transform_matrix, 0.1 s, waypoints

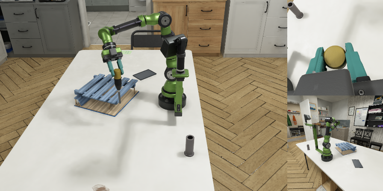R 275 245 330, -32 62 -71, 89 46 0, 36. Camera 27 1501 971, 8 -85 -52, -100 -8 -3
matrix: -0.326 0.888 -0.325 0.275 0.633 0.460 0.623 0.245 0.702 -0.003 -0.712 0.330; gripper: 0.036

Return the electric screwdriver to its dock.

matrix: -0.485 0.732 -0.478 0.207 0.520 0.682 0.514 0.317 0.703 0.001 -0.712 0.331; gripper: 0.000
